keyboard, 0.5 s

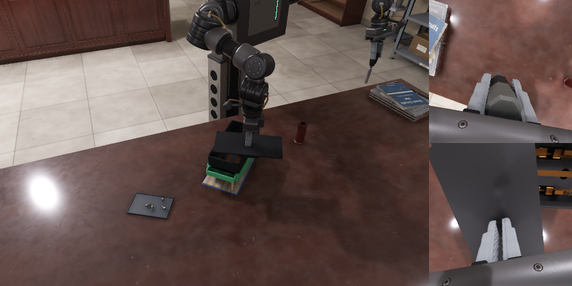R 120 728 883, -2 100 1, 13 -1 99, 7. L 689 591 1290, 12 97 -20, -85 -1 -53, 29. Base. Camera 922, 0 64 77, 100 0 0

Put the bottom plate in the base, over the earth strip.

R> d13 f1 w28 q35 l1 x7 L> x29
